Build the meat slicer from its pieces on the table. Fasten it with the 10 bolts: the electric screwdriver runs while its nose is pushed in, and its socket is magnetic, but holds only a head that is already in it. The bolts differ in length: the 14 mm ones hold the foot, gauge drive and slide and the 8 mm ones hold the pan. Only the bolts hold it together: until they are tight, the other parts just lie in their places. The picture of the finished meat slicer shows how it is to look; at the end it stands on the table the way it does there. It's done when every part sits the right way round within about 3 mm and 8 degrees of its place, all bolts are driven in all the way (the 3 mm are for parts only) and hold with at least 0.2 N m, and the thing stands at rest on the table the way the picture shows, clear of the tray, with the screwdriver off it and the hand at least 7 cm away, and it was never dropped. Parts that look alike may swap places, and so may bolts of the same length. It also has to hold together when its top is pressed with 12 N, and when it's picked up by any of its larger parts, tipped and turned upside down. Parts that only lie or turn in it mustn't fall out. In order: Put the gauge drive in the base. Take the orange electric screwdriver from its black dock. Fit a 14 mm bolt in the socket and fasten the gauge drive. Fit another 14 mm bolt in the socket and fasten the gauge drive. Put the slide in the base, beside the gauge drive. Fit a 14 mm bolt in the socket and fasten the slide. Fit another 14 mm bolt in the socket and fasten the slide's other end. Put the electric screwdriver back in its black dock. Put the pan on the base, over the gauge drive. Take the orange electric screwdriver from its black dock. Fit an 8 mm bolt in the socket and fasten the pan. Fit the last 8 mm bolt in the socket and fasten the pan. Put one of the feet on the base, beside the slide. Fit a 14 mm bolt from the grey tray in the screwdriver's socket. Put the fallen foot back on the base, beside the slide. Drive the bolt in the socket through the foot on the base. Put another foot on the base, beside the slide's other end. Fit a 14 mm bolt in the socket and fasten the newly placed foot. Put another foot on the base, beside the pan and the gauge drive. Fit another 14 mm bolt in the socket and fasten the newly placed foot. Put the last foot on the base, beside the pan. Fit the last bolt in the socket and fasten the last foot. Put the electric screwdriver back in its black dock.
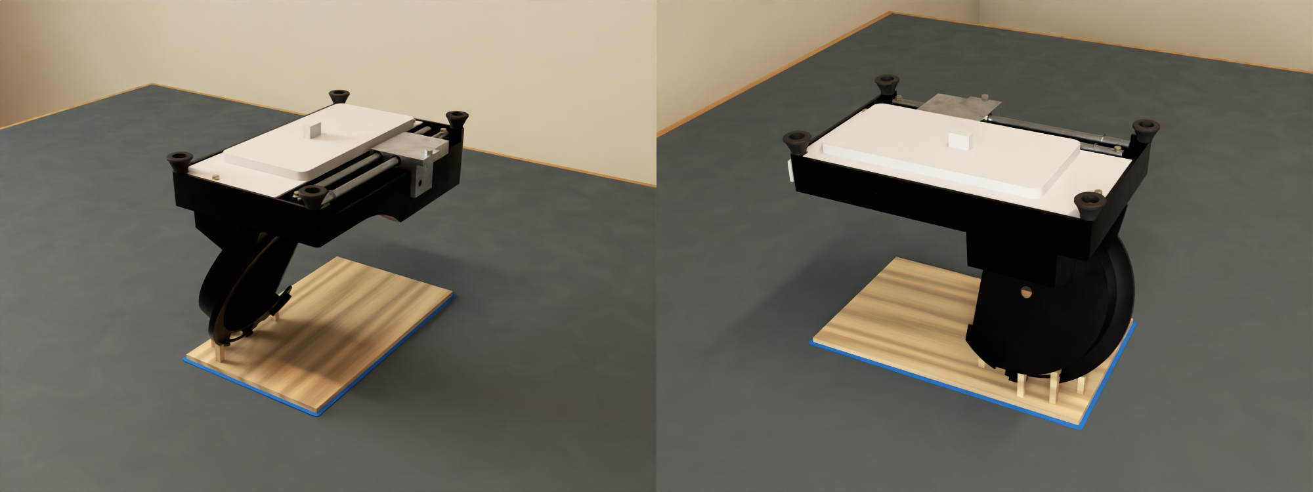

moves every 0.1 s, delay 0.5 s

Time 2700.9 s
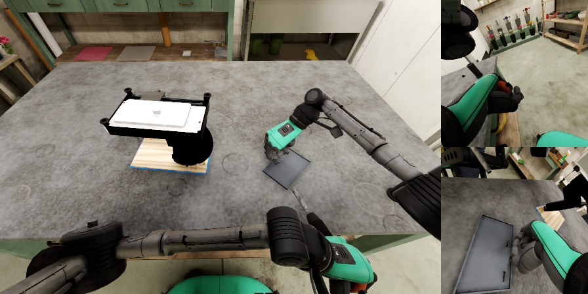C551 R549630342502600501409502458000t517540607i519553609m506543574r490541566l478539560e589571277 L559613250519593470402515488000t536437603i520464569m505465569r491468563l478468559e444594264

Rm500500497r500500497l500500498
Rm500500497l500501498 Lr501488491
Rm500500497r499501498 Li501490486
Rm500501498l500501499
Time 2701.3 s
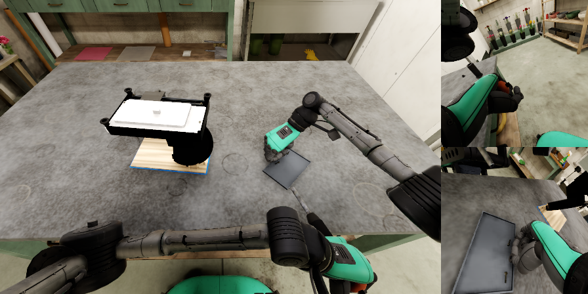C551 R549632343502600501409502458000t518541606i519551607m507543571r490541563l479539557e588572277 L559613251519593470402515488000t536437603i520464569m505465569r491468563l478468559e445594264

Rm500501498r500501499l500501499
Rr500501499
Rr500501499
hold
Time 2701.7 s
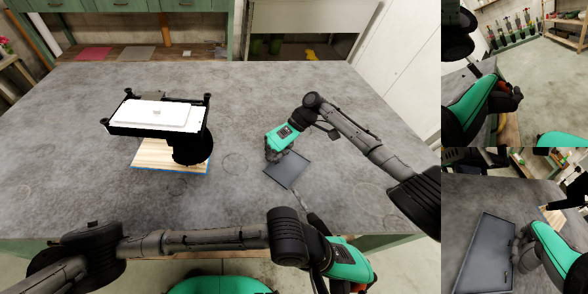C551 R549632343502600501409502458000t518541606i519551607m507543567r491540559l479539554e588572277 L559613251519593470402515488000t536437603i520464569m505465569r491468563l478468559e444594264

hold
Lr500488490
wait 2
R501500498 Lm500490492
R502500497500501500500
R503501497500508500500
R503500497500514500500
R503500496500517500500
R503500497501518500500
